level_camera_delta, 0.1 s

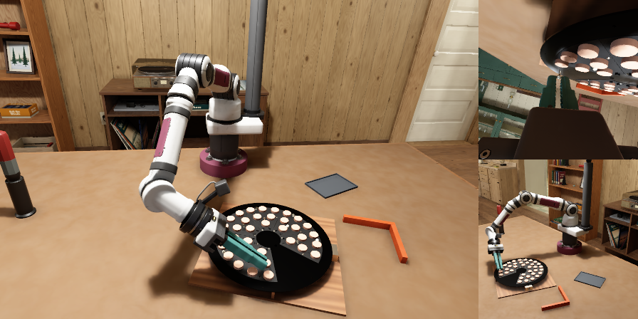R 62 452 443, 83 55 -13, 4 17 98, 6. Camera 520, 2 46 89, 100 -4 0

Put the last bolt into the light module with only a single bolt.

R498514499499501500494
